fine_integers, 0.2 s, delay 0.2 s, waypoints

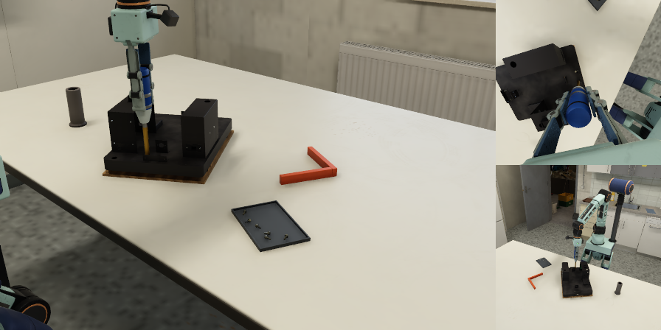R 412 -71 181, 0 0 -100, -84 -54 0, 36. Base. Camera -203 -953 514, 66 62 -42, 69 -73 0
41163,-7146,18110,27580,-15039,45,3581,0,0,0

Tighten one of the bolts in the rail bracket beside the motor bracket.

41160,-7136,18944,27668,-14950,21,0,0,23,0
